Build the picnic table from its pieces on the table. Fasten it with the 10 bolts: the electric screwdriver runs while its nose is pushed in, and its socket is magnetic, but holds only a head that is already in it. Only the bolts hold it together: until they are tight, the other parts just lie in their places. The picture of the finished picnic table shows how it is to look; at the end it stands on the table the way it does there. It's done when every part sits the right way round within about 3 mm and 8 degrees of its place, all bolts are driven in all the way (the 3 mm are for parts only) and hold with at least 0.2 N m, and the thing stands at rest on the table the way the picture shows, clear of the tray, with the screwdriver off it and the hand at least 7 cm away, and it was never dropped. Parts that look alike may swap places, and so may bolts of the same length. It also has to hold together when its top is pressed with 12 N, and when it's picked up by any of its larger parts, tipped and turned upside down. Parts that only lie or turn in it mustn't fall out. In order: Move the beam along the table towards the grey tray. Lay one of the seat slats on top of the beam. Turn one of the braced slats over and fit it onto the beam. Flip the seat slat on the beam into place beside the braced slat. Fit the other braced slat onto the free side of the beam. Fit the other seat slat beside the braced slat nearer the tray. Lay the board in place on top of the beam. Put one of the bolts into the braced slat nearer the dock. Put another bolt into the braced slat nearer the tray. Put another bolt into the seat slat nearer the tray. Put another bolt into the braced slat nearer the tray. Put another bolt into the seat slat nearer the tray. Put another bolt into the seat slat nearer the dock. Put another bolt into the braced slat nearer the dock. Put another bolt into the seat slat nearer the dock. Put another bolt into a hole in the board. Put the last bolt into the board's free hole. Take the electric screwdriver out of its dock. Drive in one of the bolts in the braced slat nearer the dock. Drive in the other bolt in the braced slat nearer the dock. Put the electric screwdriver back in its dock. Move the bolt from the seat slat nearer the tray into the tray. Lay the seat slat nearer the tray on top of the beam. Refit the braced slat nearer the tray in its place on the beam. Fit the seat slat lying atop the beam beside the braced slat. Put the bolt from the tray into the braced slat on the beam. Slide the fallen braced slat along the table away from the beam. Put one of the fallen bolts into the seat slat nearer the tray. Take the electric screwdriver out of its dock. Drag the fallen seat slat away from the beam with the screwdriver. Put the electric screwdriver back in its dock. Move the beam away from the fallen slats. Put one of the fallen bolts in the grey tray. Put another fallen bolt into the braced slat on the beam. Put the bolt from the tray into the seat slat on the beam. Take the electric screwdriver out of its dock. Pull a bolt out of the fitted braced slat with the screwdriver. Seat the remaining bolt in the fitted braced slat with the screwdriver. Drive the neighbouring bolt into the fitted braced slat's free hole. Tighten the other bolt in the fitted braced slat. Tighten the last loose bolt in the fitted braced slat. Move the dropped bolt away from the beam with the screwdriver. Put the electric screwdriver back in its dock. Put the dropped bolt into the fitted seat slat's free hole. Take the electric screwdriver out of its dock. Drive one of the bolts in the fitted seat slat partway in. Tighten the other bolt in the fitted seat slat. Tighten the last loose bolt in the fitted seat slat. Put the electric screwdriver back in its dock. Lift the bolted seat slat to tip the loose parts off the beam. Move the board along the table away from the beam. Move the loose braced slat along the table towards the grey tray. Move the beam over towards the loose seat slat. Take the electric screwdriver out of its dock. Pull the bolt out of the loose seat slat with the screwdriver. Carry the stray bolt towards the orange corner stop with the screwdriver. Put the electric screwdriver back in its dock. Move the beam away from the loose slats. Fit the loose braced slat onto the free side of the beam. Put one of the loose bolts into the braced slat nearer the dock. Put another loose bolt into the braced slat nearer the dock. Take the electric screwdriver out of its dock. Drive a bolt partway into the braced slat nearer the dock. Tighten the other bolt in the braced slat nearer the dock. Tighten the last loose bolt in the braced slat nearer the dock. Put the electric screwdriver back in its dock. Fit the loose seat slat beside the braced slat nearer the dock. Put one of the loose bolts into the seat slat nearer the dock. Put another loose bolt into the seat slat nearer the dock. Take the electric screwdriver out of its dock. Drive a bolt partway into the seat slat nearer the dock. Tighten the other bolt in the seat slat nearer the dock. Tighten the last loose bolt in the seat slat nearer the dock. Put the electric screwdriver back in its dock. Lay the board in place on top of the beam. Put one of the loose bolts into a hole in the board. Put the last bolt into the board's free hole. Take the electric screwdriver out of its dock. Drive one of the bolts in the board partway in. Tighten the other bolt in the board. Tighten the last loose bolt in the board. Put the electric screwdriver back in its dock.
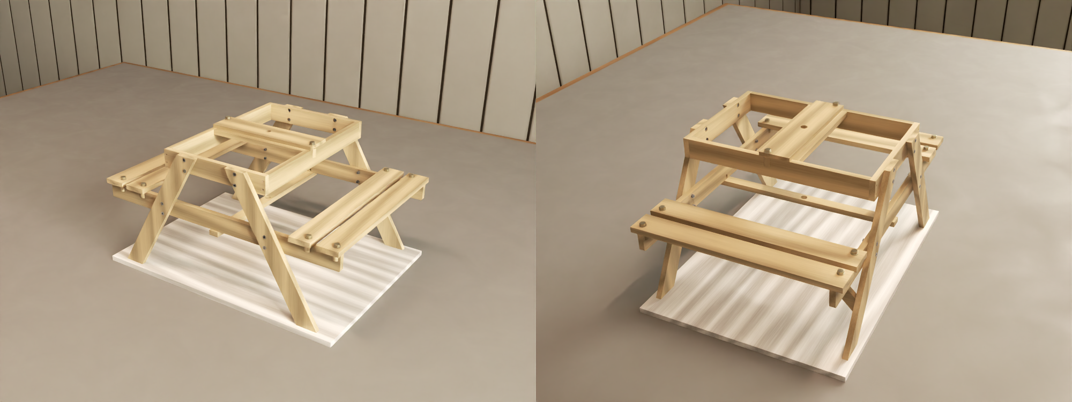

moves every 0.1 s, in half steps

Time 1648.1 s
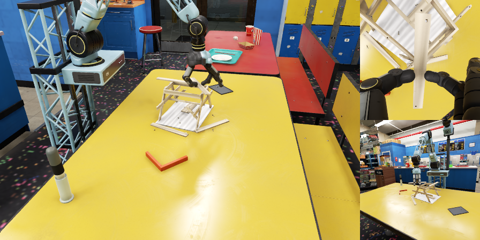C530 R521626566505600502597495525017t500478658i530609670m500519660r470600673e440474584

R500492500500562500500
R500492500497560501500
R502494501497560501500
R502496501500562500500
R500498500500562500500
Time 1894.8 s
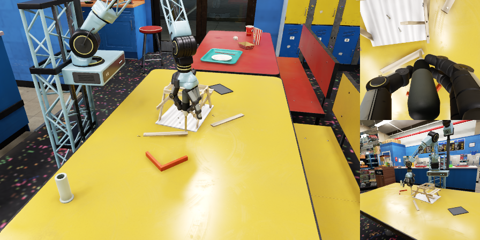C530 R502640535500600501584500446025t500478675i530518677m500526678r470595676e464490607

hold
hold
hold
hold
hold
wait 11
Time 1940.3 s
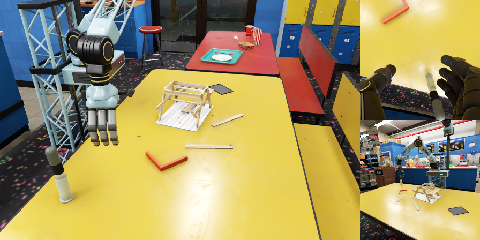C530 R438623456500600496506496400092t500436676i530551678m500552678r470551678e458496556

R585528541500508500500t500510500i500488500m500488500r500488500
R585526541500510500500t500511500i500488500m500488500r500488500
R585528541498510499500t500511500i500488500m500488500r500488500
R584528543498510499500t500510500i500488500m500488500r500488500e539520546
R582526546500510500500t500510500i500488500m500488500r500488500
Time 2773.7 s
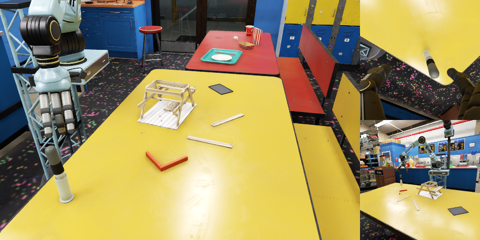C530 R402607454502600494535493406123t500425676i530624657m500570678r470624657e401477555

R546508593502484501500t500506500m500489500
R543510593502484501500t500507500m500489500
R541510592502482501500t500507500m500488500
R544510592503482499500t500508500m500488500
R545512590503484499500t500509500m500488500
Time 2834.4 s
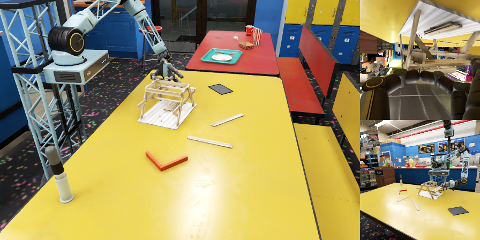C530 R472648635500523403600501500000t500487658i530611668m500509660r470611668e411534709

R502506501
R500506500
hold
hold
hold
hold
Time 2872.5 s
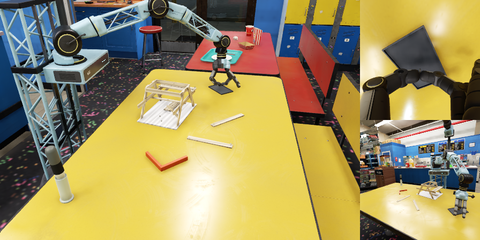C530 R564672675503599483600497496000t500488658i530617664m500509659r470610668e466548655

hold
hold
hold
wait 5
R501506498r500501499
R501512498i500501499m500499500r500503499
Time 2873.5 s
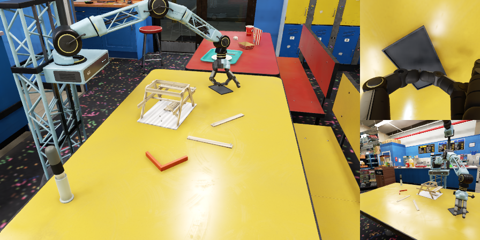C530 R564672675503599483600496496000t500488658i530617664m500509659r470610667e466548655

R500520500t500501500i500502498r500504498
R499522502i500503498r500503498
R498518499i500504496r500503497
R499510497i500503497r500502498
R501504498t500500499i500499501m500500499r500501500
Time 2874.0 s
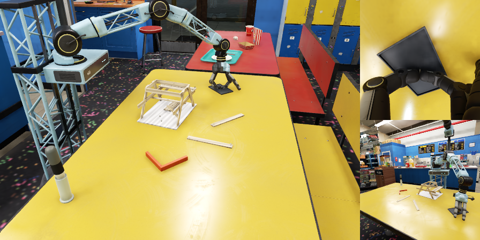C530 R564677675503599483600497496000t500488658i530618663m500509660r470616664e467551655

R500502500t500499500i500496504m500501500r500498502
hold
Rt500498500i500498502m500501500
Rt500498500i500501500m500502500
Ri500498501
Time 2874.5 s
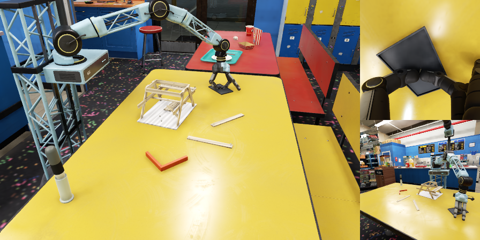C530 R564677675503599483600496496000t500486658i530617664m500510659r470614666e467551655

Ri500498502
Ri500503498
hold
R500498500i500501499
R501492498i500497503
R500482496i500500501m500501500r500503497
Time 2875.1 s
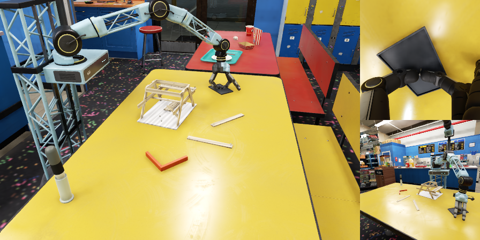C530 R564677675503599483600496496002t500486658i530618663m500511659r470614666e467551655

R498472492i500504497r500507494
R498468490i500506495r500509493
R501472489i500506495r500507494
R499482488r500504496
Ri500503497
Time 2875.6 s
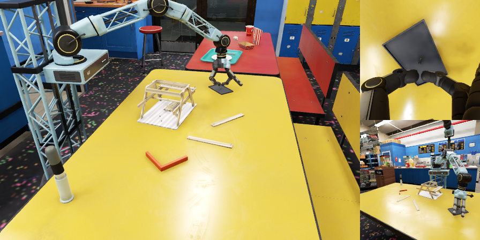C530 R564670672503599483600496496003t500486658i530622659m500512659r470622659e466545653

Rr500505496
Rr500505496
Rt500499500i500503497
R500498500i500504496r500503497
hold
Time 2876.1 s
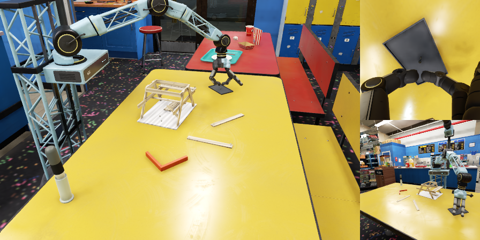C530 R564670672503599483600496496004t500485658i530622660m500512659r470624658e466545653

hold
Ri500503497
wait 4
Ri500503497
hold
hold
Ri500503497
hold
hold
Ri500503497
hold
Ri500503497
Ri500503497
hold
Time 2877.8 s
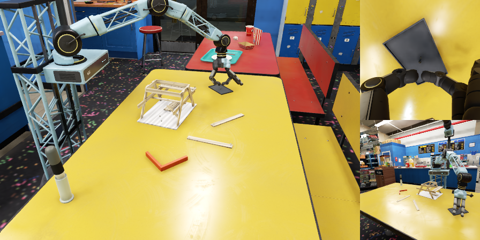C530 R564670672503599483600496496004t500485658i530616664m500512659r470625657e466545653

hold
hold
Ri500506495
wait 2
Ri500505496
Ri500505496
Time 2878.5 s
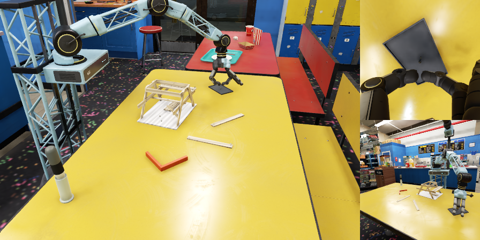C530 R564670672503599483600496496004t500485658i530618663m500512659r470625657e466545653

Ri500505496
Ri500504496
hold
hold
hold
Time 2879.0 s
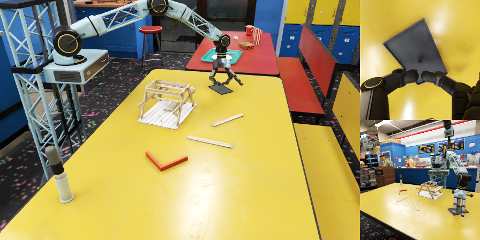C530 R564670672503599483600496496004t500485658i530624657m500512659r470625657e466545653

R496498498500498500500
R488496493500494500500
R474490489502486501500
R456482481504474502500
R438476476504464502500
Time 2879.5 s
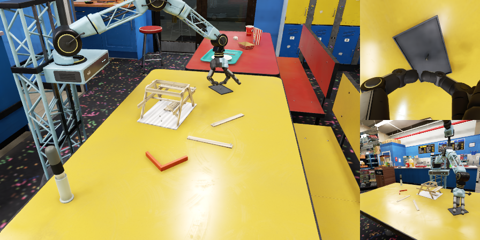C530 R559668670504599485600497507004t500485658i530624657m500512659r470625657e464536651

R423472470503456504500
R414470465504452505500
R413468463504450505500
R413468463503450506500
R415470464503450506500
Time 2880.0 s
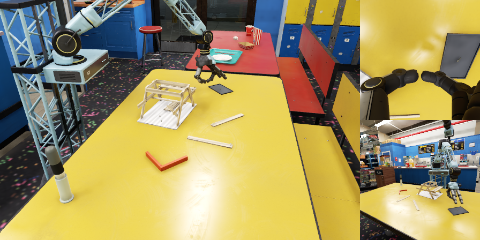C530 R536660661507599491586498550004t500485658i530624657m500512659r470625657e454510639

R416470462503450506500
R414470461503450506500
R413472463503450506500
R416472462505450507500
R416472462505452507500
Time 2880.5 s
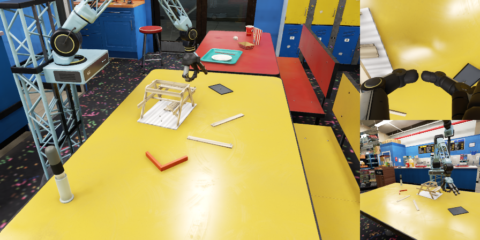C530 R513652651506600498553499585004t500485658i530624657m500512659r470625657e443493622

R416470462504452505500
R413468463503450506500
R415468464503450506500
R418472463503452506500
R425476467503456506500
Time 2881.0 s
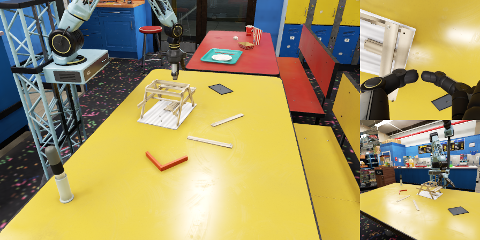C530 R490644641503600503508497600004t500485658i530624657m500512659r470625657e430481605

R438480471503464506500
R458486480504476505500
R476492489503486504500
R490498497
R498500499
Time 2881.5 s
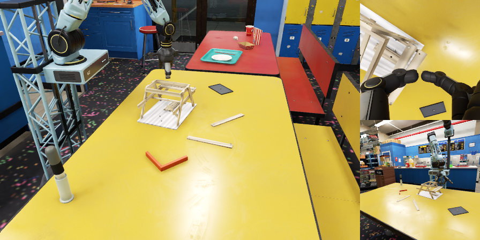C530 R479641637500600506487494599004t500485658i530624657m500512659r470625657e424477597

hold
hold
hold
hold
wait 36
R508502502500504500500
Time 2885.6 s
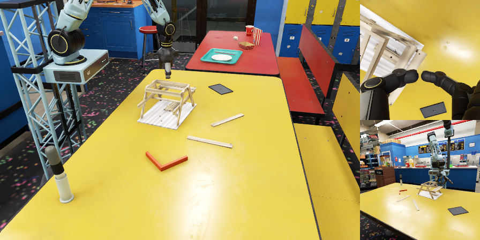C530 R479641637499600506488494599004t500485658i530624657m500512659r470625657e424477596

R517506507498510499500
R533510515498522499500
R549514522496532498500
R566518529495542497500
R575520533496550495500
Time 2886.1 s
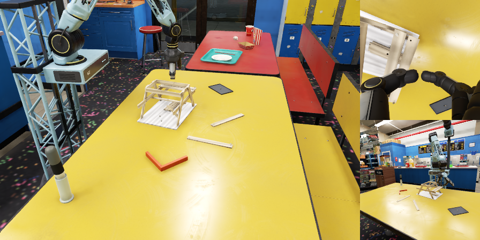C530 R490644641501600503512497599004t500485658i530624657m500512659r470625657e431481604

R580524534496554495500
R581528532496554495500
R580528536496552495500
R579524538494552494500
R581522539494554494500
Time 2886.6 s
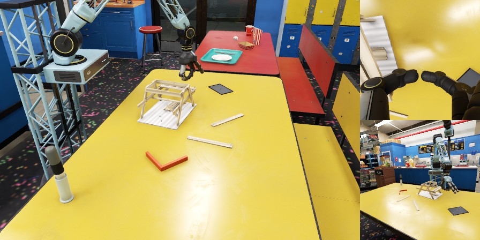C530 R512651651504600497558500581004t500485658i530624657m500512659r470625657e443492622

R586524539496554495500
R585526536496554495500
R583526535494552494500
R582526537495552493500
R583526535495552493500
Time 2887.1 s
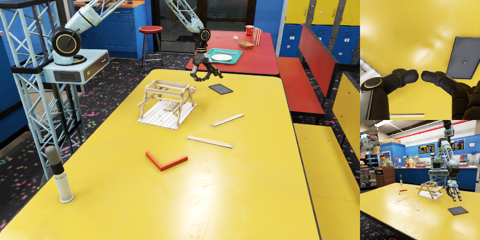C530 R534658661504599490591501542004t500485658i530624657m500512659r470625657e453509639

R584526534496554495500
R586524535496554495500
R584526534496550495500
R578528533496548495500
R562528529497540494500
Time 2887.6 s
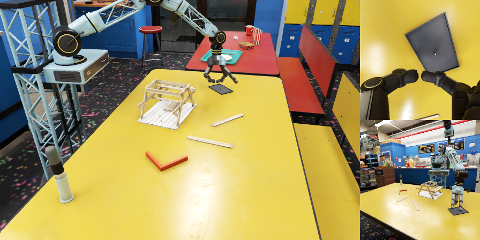C530 R555664669500599485600500499004t500485658i530624657m500512659r470625657e463535652

R547526523497530494500
R529520513497518496500
R515516506
R505508503501502498500
hold
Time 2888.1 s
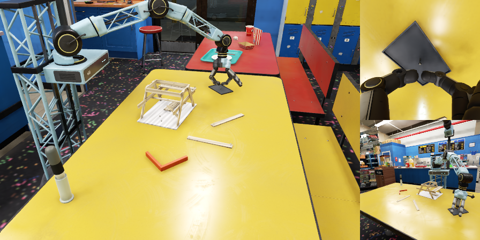C530 R564670673499598483598497478004t500485658i530624657m500512659r470625657e466548655

hold
hold
hold
hold
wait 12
R500504500
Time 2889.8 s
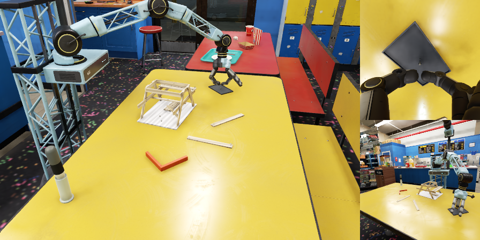C530 R564670673500599483598497479004t500485658i530624657m500512659r470625657e466548655

R503514504500502500500
R503522506
R503528506501502498500
R501528503501502498500
R501520498
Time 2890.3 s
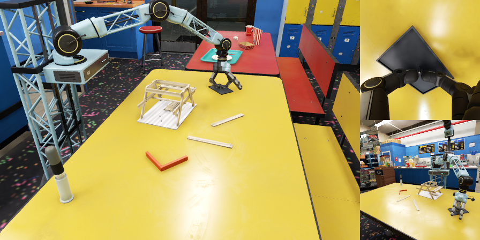C530 R564676674500599483597496477004t500485658i530624657m500512659r470625657e467553656

R501510498
hold
R500500500
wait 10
R497498501
hold
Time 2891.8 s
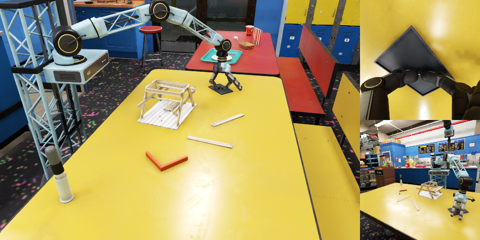C530 R565677674500599483597496477004t500485658i530624657m500512659r470625657e467553656

hold
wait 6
Rt500502500m500498500
Rt500505500m500496500
hold
Rt500504500m500496500
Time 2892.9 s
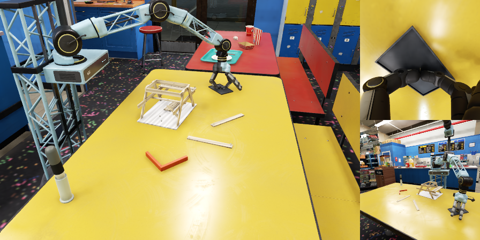C530 R564677674500599483597496477000t500488658i530624657m500510660r470625657e467553656

Rt500500499i500499501m500499499r500499501
R498496499t500499499i500497502r500497503
R498490499i500496503r500496503
R498482499i500497503r500496503
R498480499t500501500
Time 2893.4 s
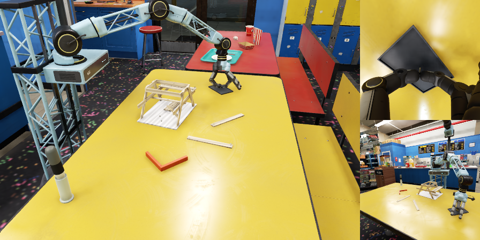C530 R564674674500599483597496477000t500487658i530621660m500510660r470620661e467551656

R498480499i500498502r500499501
R500482500
hold
R501496498
hold
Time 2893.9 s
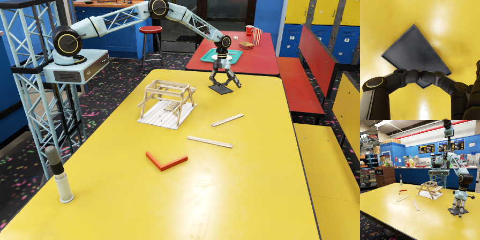C530 R564672674500599483597496477000t500487658i530619662m500510660r470620661e466549656

hold
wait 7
Rm500499500
hold
hold
hold
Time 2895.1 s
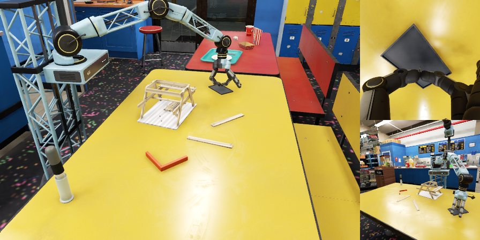C530 R564672674500599483597496477000t500487658i530619662m500510660r470620661e466549656

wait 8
R498498499t500501499i500499501m500497499r500498501
R492490498497500501500i500496503r500496503
R483482493494500503500t500502499i500495504r500495504
R465474486486500509500i500495504r500495504
R444474477480500512500i500495503r500495503
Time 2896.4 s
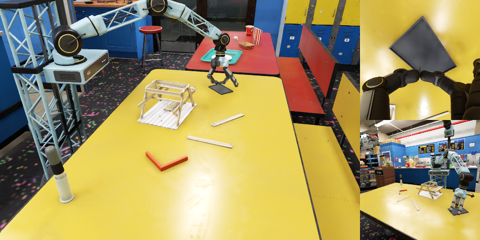C530 R558667672496597477597498477000t500487658i530614666m500510660r470614666e464546657

R430472474475498514500i500497502m500497498r500496502
R418474472469498515500i500498501
R413476467466498516500i500499501r500499501
R411478466465498515500
R410476465463496514500
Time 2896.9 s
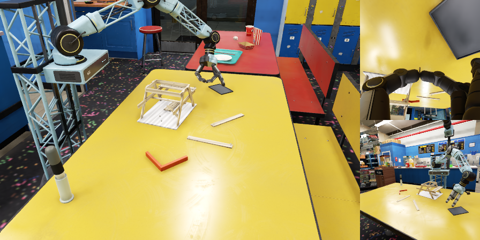C530 R536661663486586451598504479000t500487658i530611668m500510660r470611668e455537668

R410474465461496513500
R409472467462496511500
R410474465463494510500
R411474464462492507500
R409474463462492507500
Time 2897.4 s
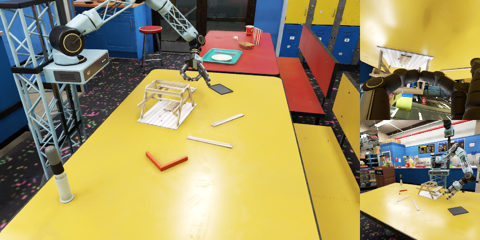C530 R512653653484564425598505483000t500487658i530611668m500510660r470610668e442531682

R407474462461492504500
R408474460461490504500
R409476463462490503500
R410478465463488501500
R408478464463488501500
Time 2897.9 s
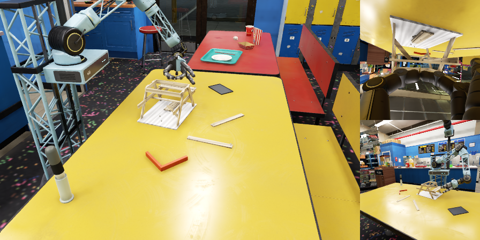C530 R490647643491539408600502491000t500487658i530611668m500510660r470610668e425529697

R414482465466488500500
R427490470470488500500e451518542
R444498477478490499500
R465510486487496500500
R483518493493498501500
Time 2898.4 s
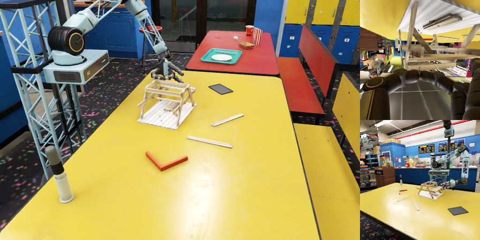C530 R473645636500517402600500500000t500487658i530611668m500510660r470610668e414533707

R493516496
R496510498
hold
hold
R500500500
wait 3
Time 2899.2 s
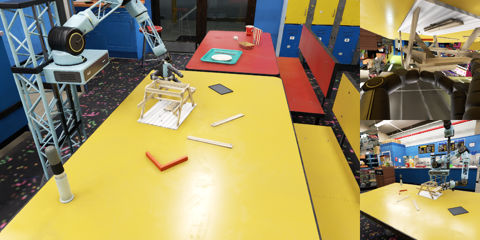C530 R472647636500516401600500500000t500487658i530611668m500510660r470610668e414536708

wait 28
R501502498
R501506498
R500508500
R500506500
R500504500
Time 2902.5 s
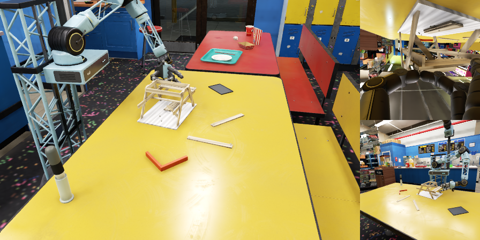C530 R472648635500516401600500500000t500487658i530611668m500510660r470610668e414537709

hold
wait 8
R500502500
hold
R500502500
hold
